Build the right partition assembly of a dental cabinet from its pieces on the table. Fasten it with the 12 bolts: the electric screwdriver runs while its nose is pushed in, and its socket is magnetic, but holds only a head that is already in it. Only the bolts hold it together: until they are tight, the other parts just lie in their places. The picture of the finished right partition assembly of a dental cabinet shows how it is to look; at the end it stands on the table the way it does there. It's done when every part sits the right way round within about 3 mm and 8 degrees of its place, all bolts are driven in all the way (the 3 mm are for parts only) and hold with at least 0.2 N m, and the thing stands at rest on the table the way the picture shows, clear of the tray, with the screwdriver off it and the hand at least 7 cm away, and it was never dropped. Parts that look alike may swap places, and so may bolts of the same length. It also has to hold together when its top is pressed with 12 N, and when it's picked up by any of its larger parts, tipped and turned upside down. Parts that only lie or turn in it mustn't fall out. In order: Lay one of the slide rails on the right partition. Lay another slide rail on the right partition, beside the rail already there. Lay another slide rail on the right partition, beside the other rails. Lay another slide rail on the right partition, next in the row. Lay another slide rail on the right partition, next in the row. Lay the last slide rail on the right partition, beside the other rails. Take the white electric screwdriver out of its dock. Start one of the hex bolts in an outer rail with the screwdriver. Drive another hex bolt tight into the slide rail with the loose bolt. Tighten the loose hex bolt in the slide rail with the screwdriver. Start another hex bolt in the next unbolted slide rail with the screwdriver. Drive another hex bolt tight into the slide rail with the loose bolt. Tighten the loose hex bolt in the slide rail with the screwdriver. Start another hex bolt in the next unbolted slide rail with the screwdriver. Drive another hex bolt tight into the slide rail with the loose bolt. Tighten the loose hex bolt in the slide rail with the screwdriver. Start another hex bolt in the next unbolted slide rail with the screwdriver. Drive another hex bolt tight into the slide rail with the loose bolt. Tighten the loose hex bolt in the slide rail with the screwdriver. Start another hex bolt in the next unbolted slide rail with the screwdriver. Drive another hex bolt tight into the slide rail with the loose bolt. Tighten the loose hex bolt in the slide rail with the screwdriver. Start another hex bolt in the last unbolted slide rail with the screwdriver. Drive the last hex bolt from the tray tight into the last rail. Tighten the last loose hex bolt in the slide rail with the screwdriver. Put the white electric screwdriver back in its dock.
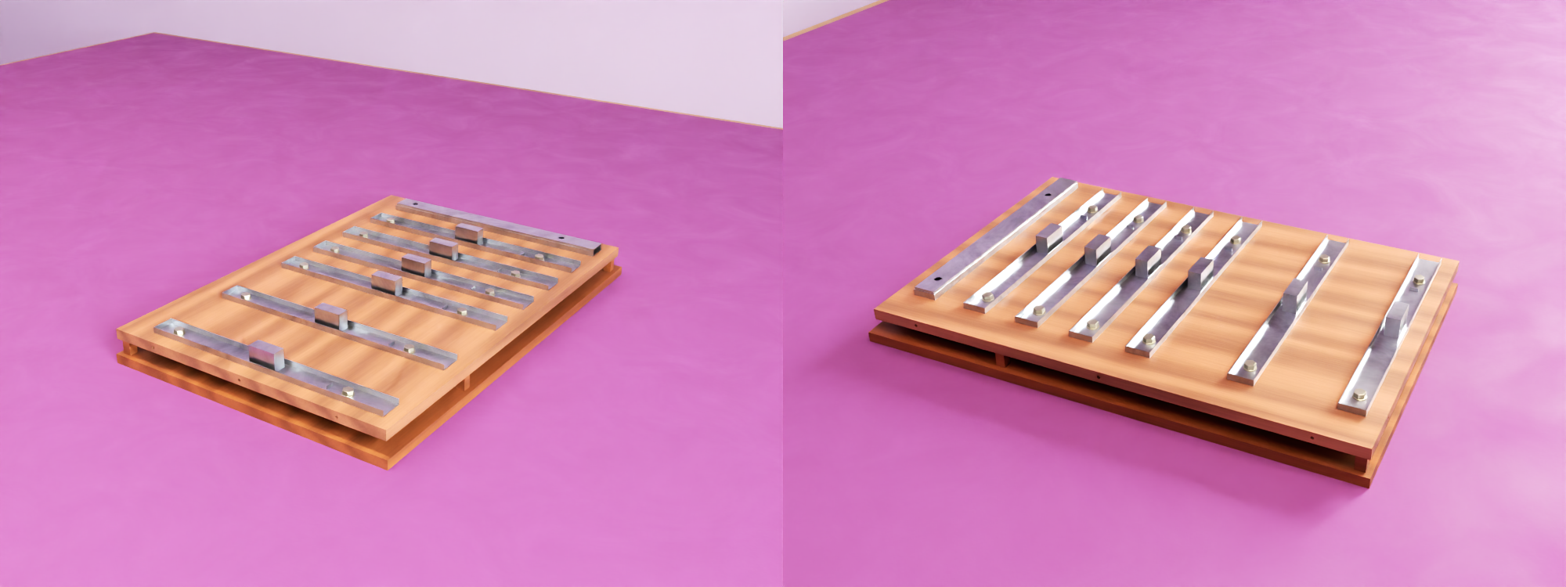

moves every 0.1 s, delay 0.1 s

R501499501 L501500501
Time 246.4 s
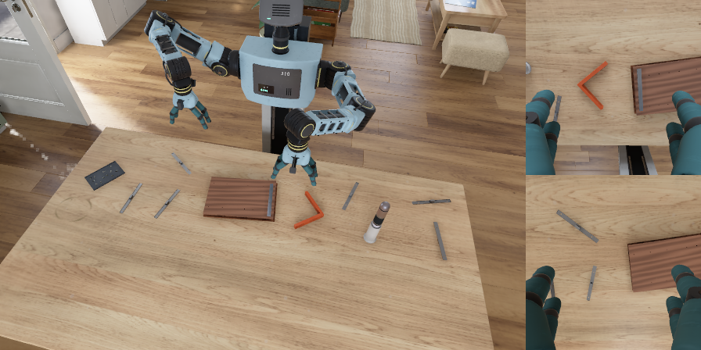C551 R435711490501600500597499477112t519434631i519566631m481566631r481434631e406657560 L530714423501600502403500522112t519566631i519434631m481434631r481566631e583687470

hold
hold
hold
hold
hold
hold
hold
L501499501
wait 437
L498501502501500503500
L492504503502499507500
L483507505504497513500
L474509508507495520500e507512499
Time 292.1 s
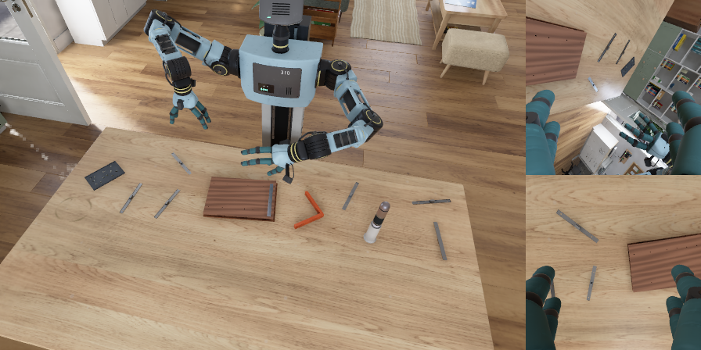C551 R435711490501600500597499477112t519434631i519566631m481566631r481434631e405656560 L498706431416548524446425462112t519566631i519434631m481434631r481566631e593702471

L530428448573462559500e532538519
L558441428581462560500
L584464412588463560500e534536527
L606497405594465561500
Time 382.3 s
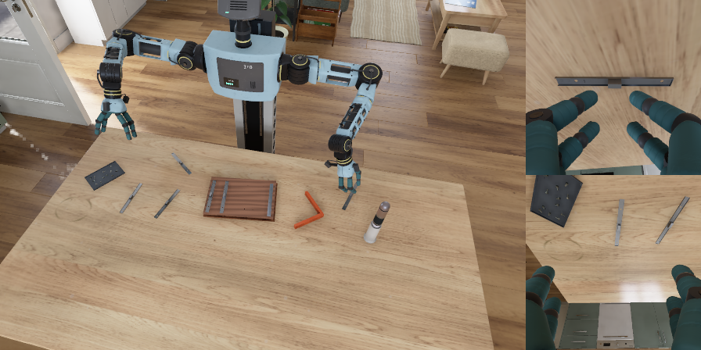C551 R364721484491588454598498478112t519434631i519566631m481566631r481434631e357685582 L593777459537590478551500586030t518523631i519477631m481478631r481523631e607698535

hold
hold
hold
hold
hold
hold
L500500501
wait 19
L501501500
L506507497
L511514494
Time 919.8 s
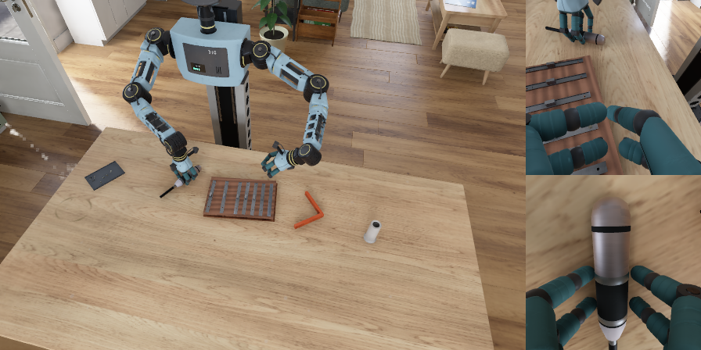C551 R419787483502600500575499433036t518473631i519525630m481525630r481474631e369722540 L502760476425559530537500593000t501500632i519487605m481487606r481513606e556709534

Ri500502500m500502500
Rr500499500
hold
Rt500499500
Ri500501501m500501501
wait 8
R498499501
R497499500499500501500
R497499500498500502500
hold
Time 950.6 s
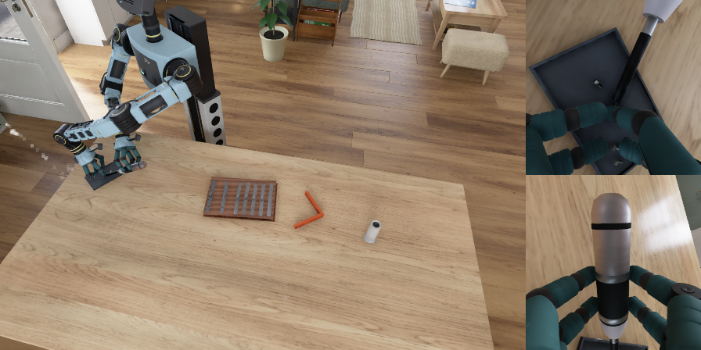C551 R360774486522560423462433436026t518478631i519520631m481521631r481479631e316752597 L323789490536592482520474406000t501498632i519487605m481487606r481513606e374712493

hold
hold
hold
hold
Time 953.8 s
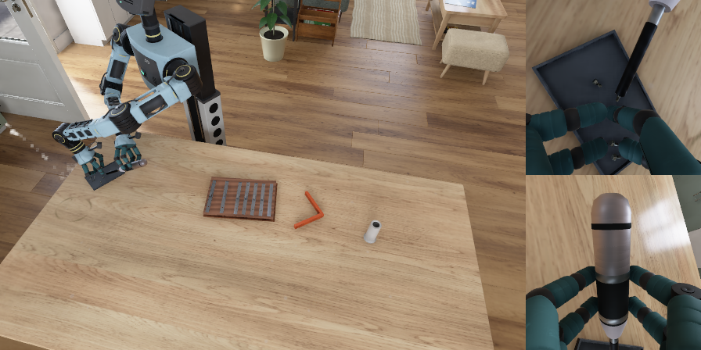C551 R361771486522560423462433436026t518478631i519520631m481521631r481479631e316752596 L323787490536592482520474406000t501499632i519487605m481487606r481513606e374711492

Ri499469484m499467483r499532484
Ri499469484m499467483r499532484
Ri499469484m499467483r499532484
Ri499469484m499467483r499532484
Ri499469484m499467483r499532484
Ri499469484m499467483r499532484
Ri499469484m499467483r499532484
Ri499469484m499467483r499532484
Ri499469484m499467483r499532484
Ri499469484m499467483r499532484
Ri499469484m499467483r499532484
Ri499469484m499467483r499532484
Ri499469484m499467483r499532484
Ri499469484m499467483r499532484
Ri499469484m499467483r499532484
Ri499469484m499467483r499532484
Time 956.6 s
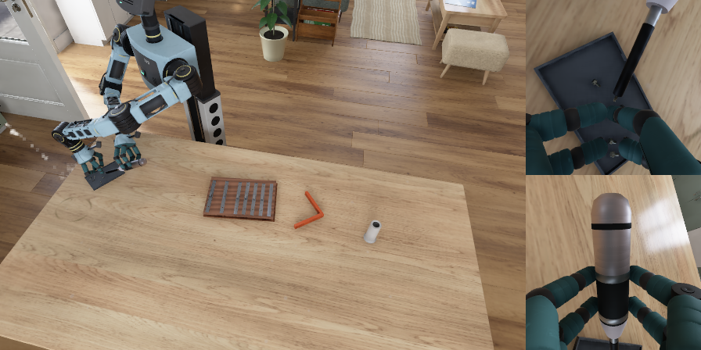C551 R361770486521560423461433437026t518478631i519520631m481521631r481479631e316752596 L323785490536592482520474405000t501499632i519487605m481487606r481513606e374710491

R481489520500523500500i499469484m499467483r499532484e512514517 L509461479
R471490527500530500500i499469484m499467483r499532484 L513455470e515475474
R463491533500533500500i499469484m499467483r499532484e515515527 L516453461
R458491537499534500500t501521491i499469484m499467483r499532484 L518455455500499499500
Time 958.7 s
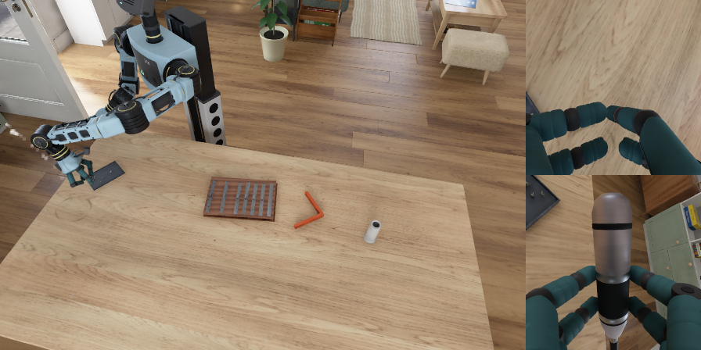C551 R310762527428560465431432526026t519479630i519521631m481521631r481479631e332761615 L338752449536592483521474406000t501499632i519487605m481487606r481513606e392691471

Ri499468484m499467483r499532484
Ri499468484m499467483r499532484
Ri499468484m499467483r499532484
Ri499468484m499467483r499532484
Ri499468484m499467483r499532484
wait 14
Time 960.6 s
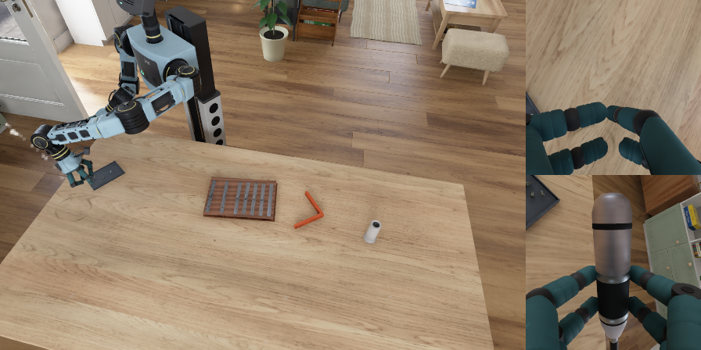C551 R310762527428560465431432526026t519479630i519521631m481521631r481479631e332761615 L338752449536592483521474406000t501499632i519487605m481487606r481513606e391691471

hold
hold
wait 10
R502496499499499499500 L501499501500499500500
R508488495497495496500 L503499501502494500500
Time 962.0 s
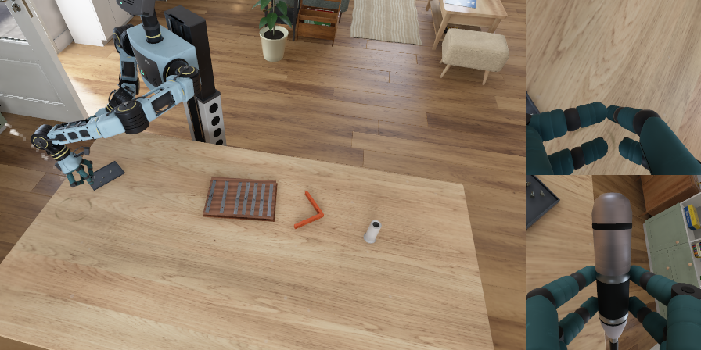C551 R310762527428560465431432526026t519479630i519521631m481521631r481479631e332761615 L338752449536592483521474406000t501499632i519487605m481487606r481513606e391691471

R515479488493491493500e498499493 L505499501505488501500
R524469480489486490500 L509500501507480501500
R530464472487482488500 L513501500509475502500
R534463465486481487500 L517502500511471502500
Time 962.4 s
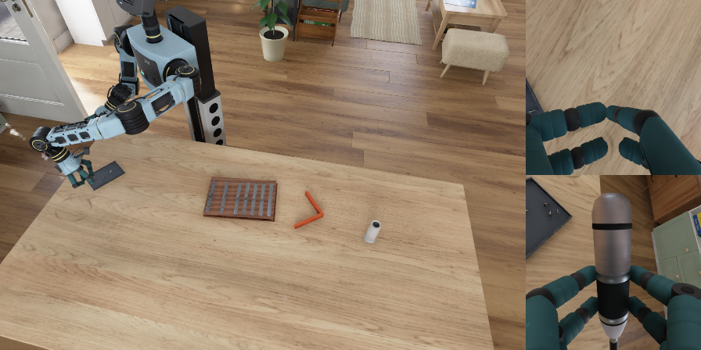C551 R314757523435562455425439524026t519479630i519521631m481521631r481479631e332761613 L339752449537592491532478408000t501499632i519487605m481487606r481513606e391692471

R537465460485480486500e506500473 L519503500512469502500
R538469456485481487500 L521504501512468502500
R537472453485481487500 L523505501512468501500
R536475451486481487500 L525506502512468501500e528507486
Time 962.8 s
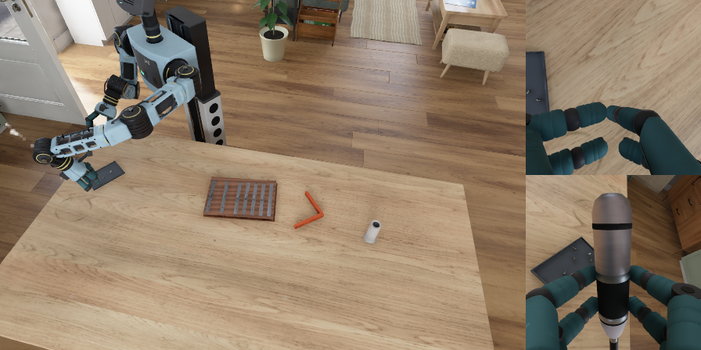C551 R326746510457561434412455515026t519479630i519521631m481521631r481479631e334761605 L344753450534593515562490422000t501499632i519487605m481487606r481513606e396695468

R536478450486481487500 L526506502512468501500
R535481450485481487500 L528507502512468502500
R535484449485481486500e504496476 L529508502512468502500
R534486447485481486500 L529509503512468502500
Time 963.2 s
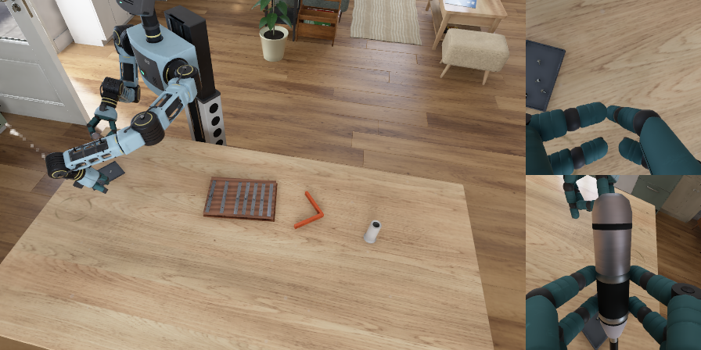C551 R338739493481555418405469501026t519479630i519521631m481521631r481479631e337760595 L351755450523590538586500449000t501499632i519487605m481487606r481513606e407698463

R533489447485480486500 L529510503513468502500
R531492448484480486500 L529511503513468502500
R528496451484480486500 L528512504513468502500e550509497
R523500457485482487500 L528513504512468502500
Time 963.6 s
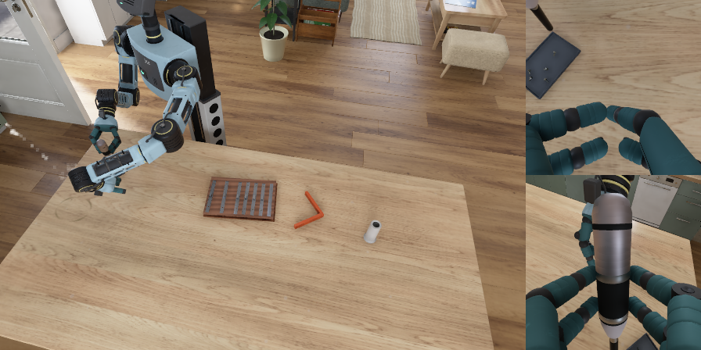C551 R350735474508541409403483484026t519479630i519521631m481521631r481479631e338757587 L360759450503583555598507484000t501499632i519487605m481487606r481513606e424702459

R517501464487484488500 L527513504512468502500
R512503472489486489500 L527514504513468502500
R508504477490487490500 L525515504513468502500
R505506482491489491500e480486489 L524516504512468502500
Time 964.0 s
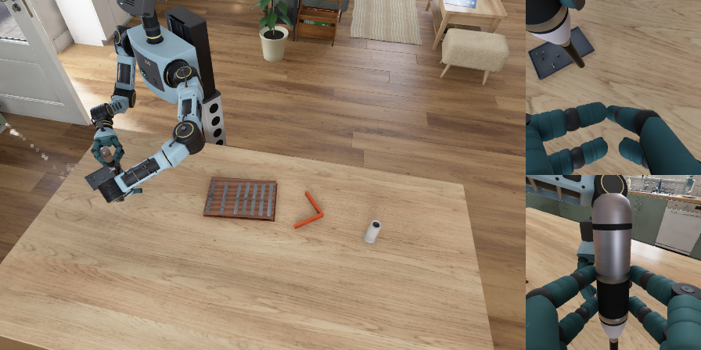C551 R358735460531525408406493466026t519479630i519521631m481521631r481479631e335754581 L368763451479575563597509522000t501499632i519487605m481487606r481513606e441705460

R503507485491490492500 L522517504512469502500
R501508488492491493500 L520517504512469502500
R500508489493491493500t499520492 L517517503511471501500
R498509491493491493500 L513514503509476501500
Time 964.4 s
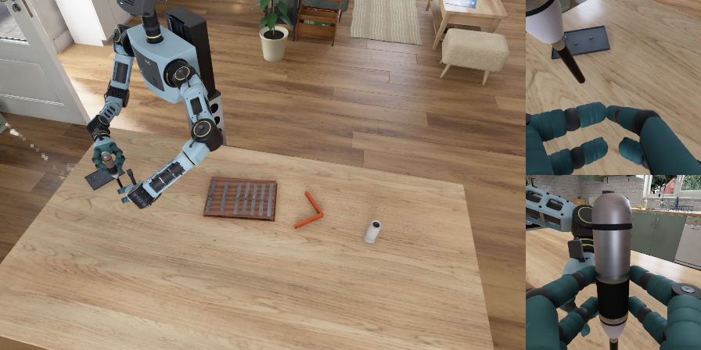C551 R360738454545512412411498454026t519479630i519521631m481521631r481479631e329750578 L375768451455565561583505556000t501499632i519487605m481487606r481513606e456705464

R498507493494492494500 L509511503507482501500
R498504497495495496500t500520492
L502503502
R500500501499500499500 L501500502500498500500
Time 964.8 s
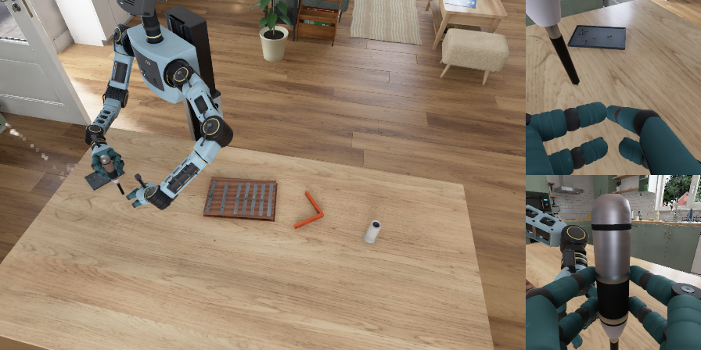C551 R360740452554503416416500446026t518479630i519521631m481521631r481479631e330748574 L378773451441560554568500574000t501499632i519487605m481487606r481513606e463705467

hold
hold
hold
hold
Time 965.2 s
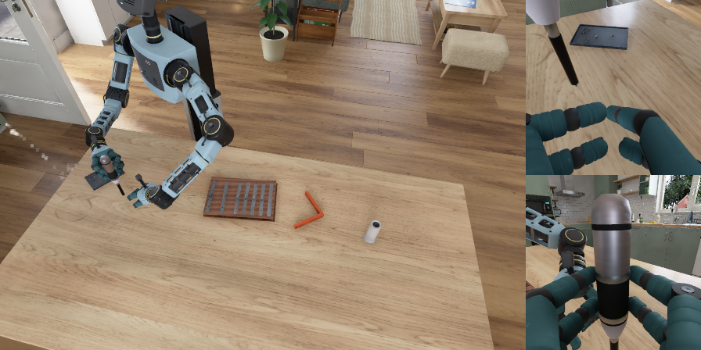C551 R360740451554502416416500446026t518479630i519521631m481521631r481479631e331748574 L378773451440560553566500575000t501499632i519487605m481487606r481513606e463704467

R500498502 B498502500
B494507500
B488513500
B482520500
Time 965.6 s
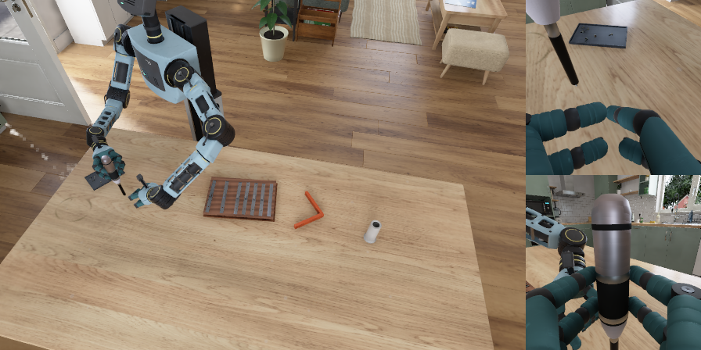C551 R362741451554501416416501446026t518479630i519521631m481521631r481479631e332748574 L380773451440560553566500575000t501499632i519487605m481487606r481513606e465704467

B477526500
B473531500
B468536500
B464541500
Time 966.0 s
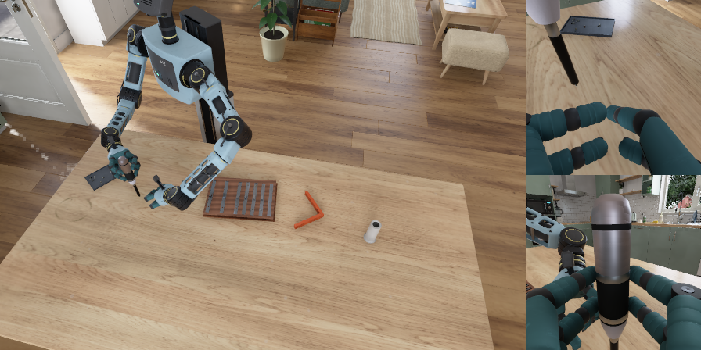C551 R379740450554502416416501446026t518479630i519521631m481521631r481479631e347748573 L397773449440560553566500575000t501499632i519487605m481487606r481513606e480704466

B461544500
B458547501
B456549501
B455551500
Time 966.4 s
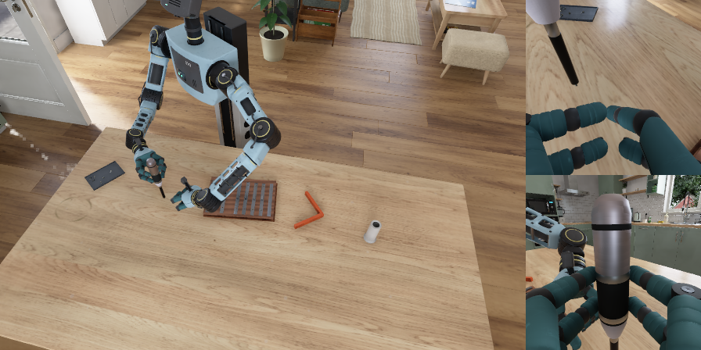C551 R406740448554502416416501446026t518479630i519521631m481521631r481479631e373748571 L424773447440560553566500575000t501499632i519487605m481487606r481513606e505704464

B454552500
B454552500
B455551500
B457549500
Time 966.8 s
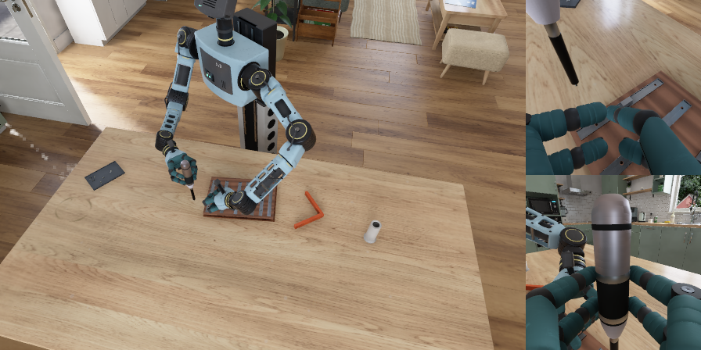C551 R436740445554502416416500446026t518479630i519521631m481521631r481479631e403748568 L455773444440559553566500575000t501499632i519487605m481487606r481513606e536704462

B459546501
B462543501
B465540500
B469535500
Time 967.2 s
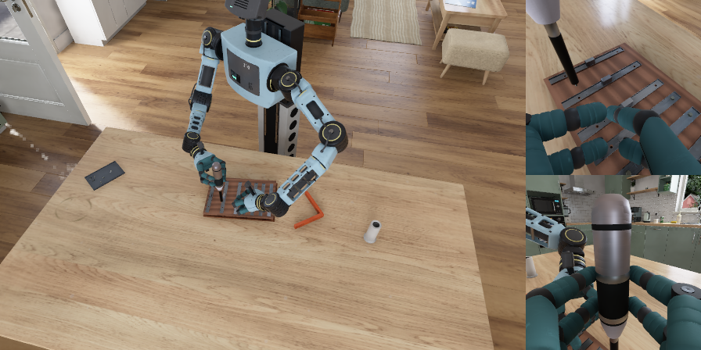C551 R463740443554502416416500446026t518479630i519521631m481521631r481479631e430748566 L481773442440559553566500575000t501499632i519487605m481487606r481513606e563705459

B474530500
B479524500
B484518500
B489512500
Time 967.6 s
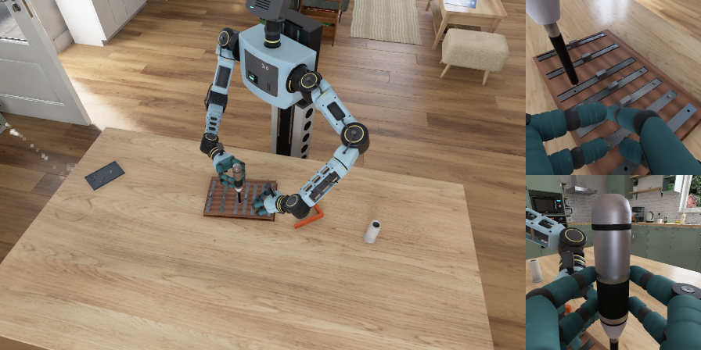C551 R480740441554502416416500446026t518479630i519521631m481521631r481479631e448748564 L498773441440559553566500575000t501499632i519487605m481487606r481513606e581705458

B495506500
hold
hold
hold
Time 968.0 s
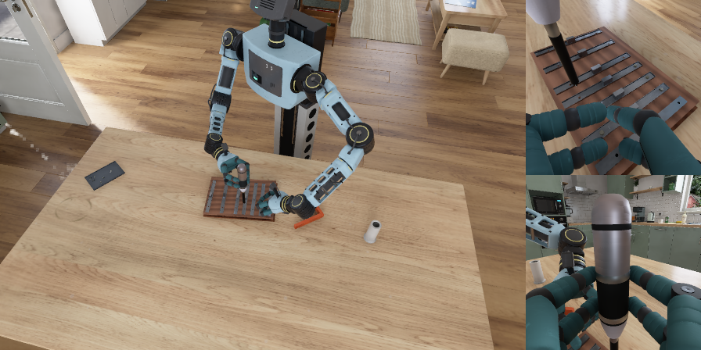C551 R482740441554502416416501446026t518479630i519521631m481521631r481479631e453748564 L501773440440560553566500575000t501499632i519487605m481487606r481513606e586705457

hold
hold
hold
hold
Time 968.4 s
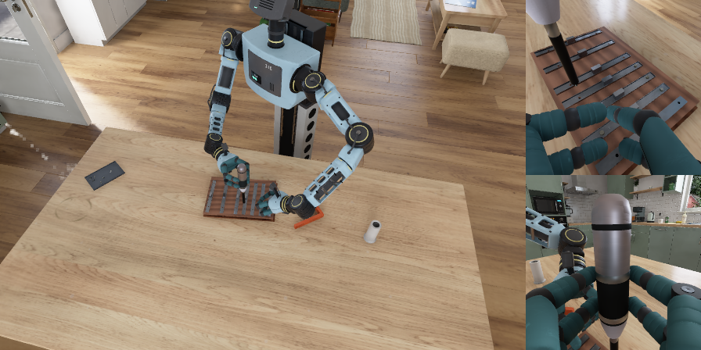C551 R483740441554502416416500446026t518479630i519521631m481521631r481479631e453748564 L501773440440559553566500575000t501499632i519487605m481487606r481513606e586704457

hold
hold
hold
hold
hold
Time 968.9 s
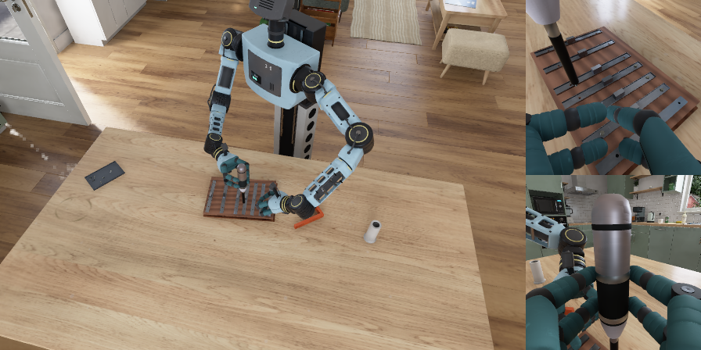C551 R482740441554502416416501446026t518479630i519521631m481521631r481479631e453748564 L501773440440560553566500575000t501499632i519487605m481487606r481513606e586704457

hold
hold
hold
hold
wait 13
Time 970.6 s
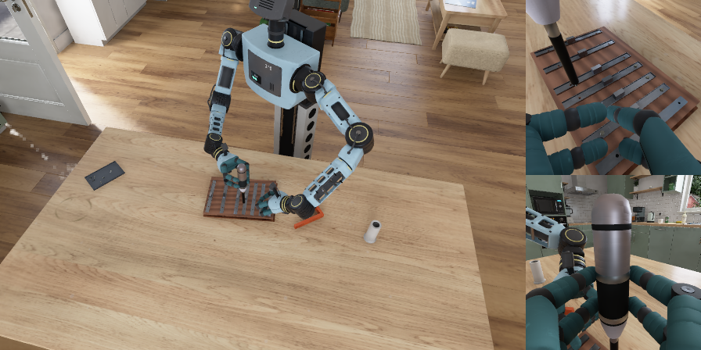C551 R482740441554502416416501446026t518479630i519521631m481521631r481479631e453748564 L501773440440560553566500575000t501499632i519487605m481487606r481513606e586704457

hold
hold
hold
hold
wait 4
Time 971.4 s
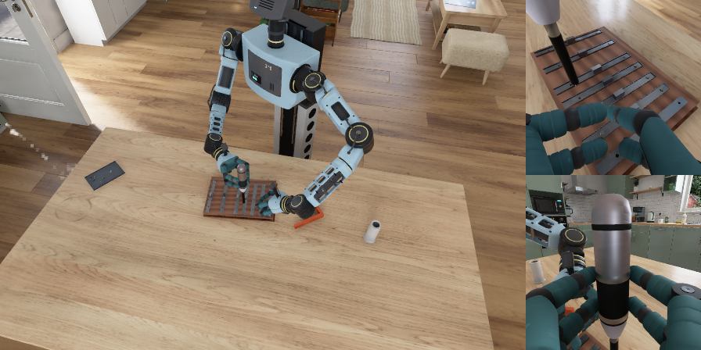C551 R482740441554502416416501446026t518479630i519521631m481521631r481479631e453748564 L501773440440560553566500575000t501499632i519487605m481487606r481513606e586704457

hold
hold
hold
hold
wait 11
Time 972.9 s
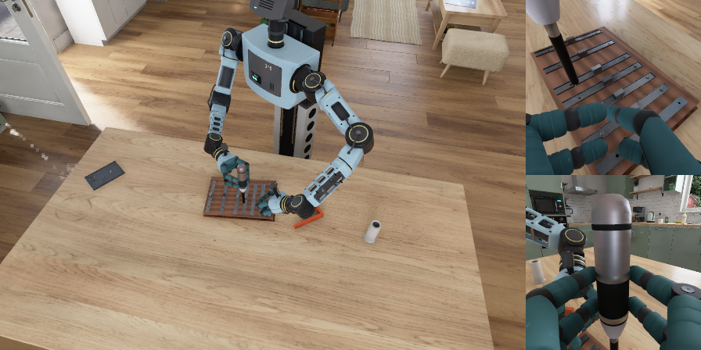C551 R482740441554502416416501446026t518479630i519521631m481521631r481479631e453748564 L501773440440560553566500575000t501499632i519487605m481487606r481513606e586704457

hold
hold
hold
hold
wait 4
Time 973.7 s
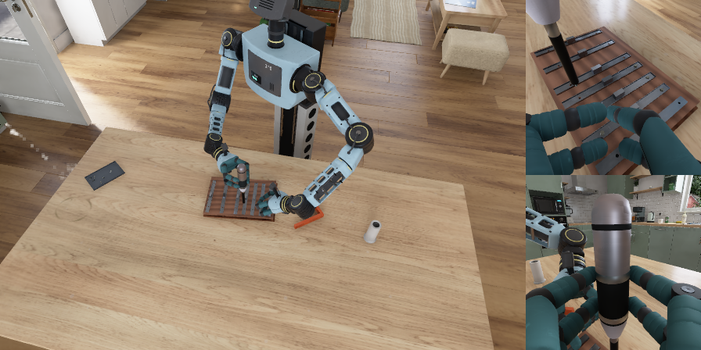C551 R482740441554502416416501446026t518479630i519521631m481521631r481479631e453748564 L501773440440560553566500575000t501499632i519487605m481487606r481513606e586704457

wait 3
R500501501 L500500501
R500507500 L500502501
R501511499 L500505501
R501512500 L500508501
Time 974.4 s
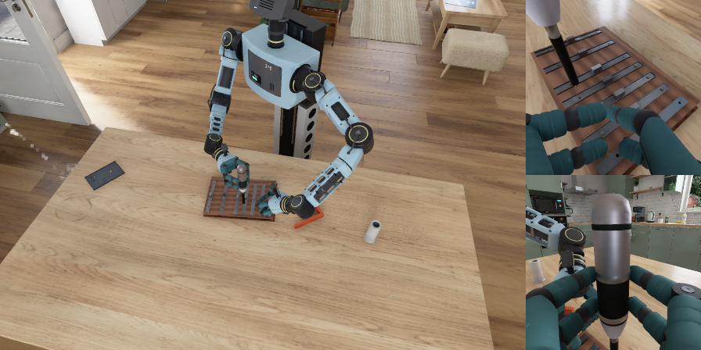C551 R482741441554502416416501446026t518479630i519521631m481521631r481479631e453749563 L501773440440560553566500575000t501499632i519487605m481487606r481513606e586705457

R501510501 L500509500
R500507501 L500510500
R500505501 L500509500
R500503501 L500508500
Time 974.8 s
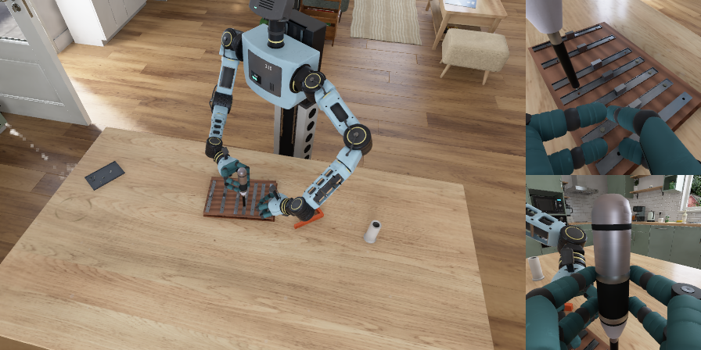C551 R483745440554502416416501446026t518479630i519521631m481521631r481479631e455749563 L501776440440559553566500575000t501499632i519487605m481487606r481513606e584706457

R500502502 L501506500
hold
hold
hold
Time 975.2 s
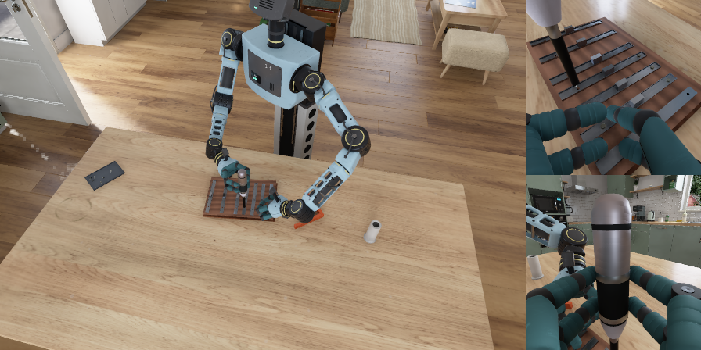C551 R483747440554502416416501446026t518479630i519521631m481521631r481479631e456749563 L501779440440559553566500575000t501499632i519487605m481487606r481513606e583707456

Rt500520493
hold
hold
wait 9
R500500501
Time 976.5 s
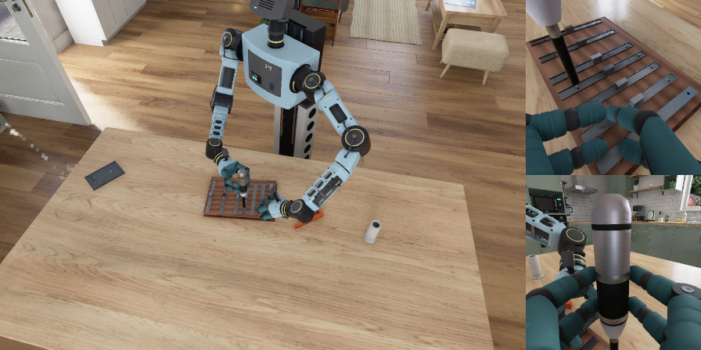C551 R482747440554502416416501446026t518479630i519521631m481521631r481479631e456749563 L501779440440560553566500575000t501499632i519487605m481487606r481513606e583707456

R500501501
R500502501
hold
R500501502
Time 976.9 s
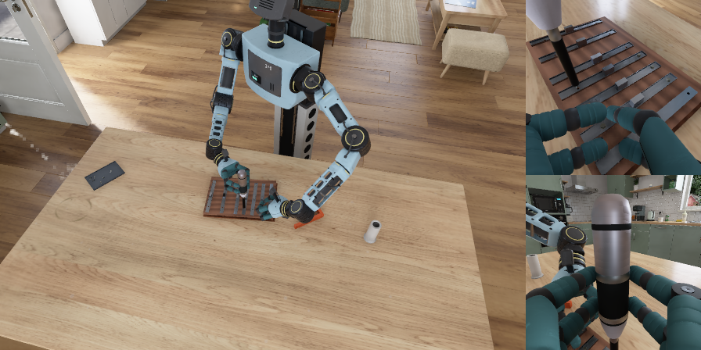C551 R482748440554502416416501446026t518479630i519521631m481521631r481479631e456749563 L501779440440560553566500575000t501499632i519487605m481487606r481513606e583707456

hold
R500501502
hold
R501501502
